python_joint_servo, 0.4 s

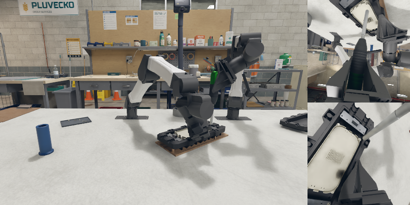R joints 31 50 59 65 54 42, 390 46 52, -24 55 -80, 22 83 50, 2. L joints 18 -1 96 66 34 -73, 327 89 209, -9 -84 -53, 98 -15 8, 35. Camera 1019 -143 312, -97 -3 -22, -3 100 0
right.servo_j([0.546, 0.880, 1.030, 1.130, 0.938, 0.738])
right.gripper.move(0.002)
left.servo_j([0.316, -0.011, 1.675, 1.154, 0.591, -1.282])
left.gripper.move(0.035)

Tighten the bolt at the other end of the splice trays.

left.gripper.move(0.025)
